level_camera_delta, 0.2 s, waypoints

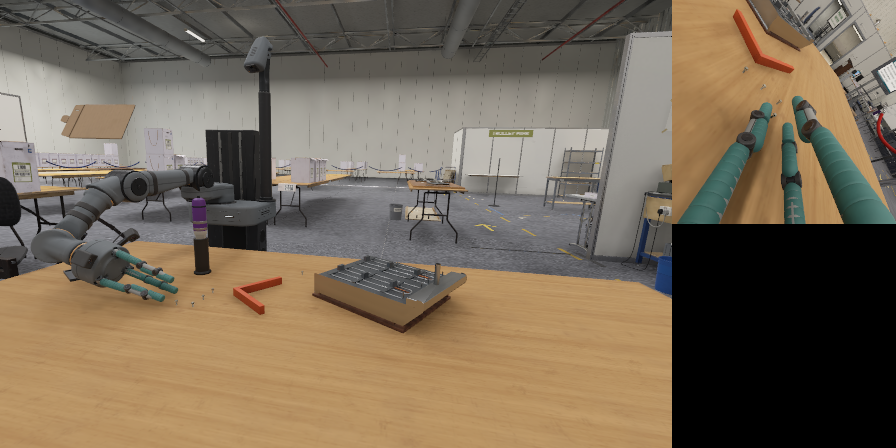R -376 288 678, 95 26 -19, 26 -96 -7, 34. Base. Camera 1086, 0 19 98, 100 -2 0

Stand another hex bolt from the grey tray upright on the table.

R493500503502501503500
